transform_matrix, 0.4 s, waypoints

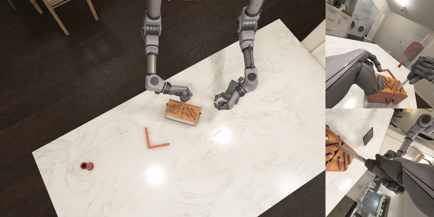R 471 -77 252, 82 51 -26, -55 83 -8, 0, tips 64 96 78, 20 33 76, 5 29 64, -10 28 59, -27 40 71. L 441 67 202, -7 -93 -36, -99 10 -6, 1, tips 15 -35 108, 22 -58 109, 5 -44 74, -11 -40 66, -27 -38 59. Base. Camera 820 -215 1358, -29 0 -96, 2 100 0
right matrix: -0.178 -0.545 0.819 0.471 -0.214 0.834 0.509 -0.077 -0.961 -0.084 -0.265 0.252; gripper: 0.000; thumb: 0.064 0.096 0.078; index: 0.020 0.033 0.076; middle: 0.005 0.029 0.064; ring: -0.010 0.028 0.059; little: -0.027 0.040 0.071
left matrix: -0.090 -0.993 -0.074 0.441 -0.351 0.101 -0.931 0.067 0.932 -0.058 -0.358 0.202; gripper: 0.001; thumb: 0.015 -0.035 0.108; index: 0.022 -0.058 0.109; middle: 0.005 -0.044 0.074; ring: -0.011 -0.040 0.066; little: -0.027 -0.038 0.059
base: 0.000 0.000 0.000

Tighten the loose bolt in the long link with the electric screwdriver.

right matrix: -0.172 -0.534 0.828 0.471 -0.211 0.841 0.498 -0.077 -0.962 -0.089 -0.258 0.249; thumb: 0.065 0.095 0.080; index: 0.020 0.033 0.071; middle: 0.005 0.031 0.059; ring: -0.010 0.029 0.056; little: -0.027 0.040 0.069
left matrix: -0.089 -0.993 -0.074 0.441 -0.351 0.101 -0.931 0.068 0.932 -0.057 -0.358 0.202; gripper: 0.000; thumb: 0.015 -0.036 0.108; index: 0.022 -0.057 0.109; ring: -0.011 -0.040 0.065; little: -0.027 -0.038 0.058
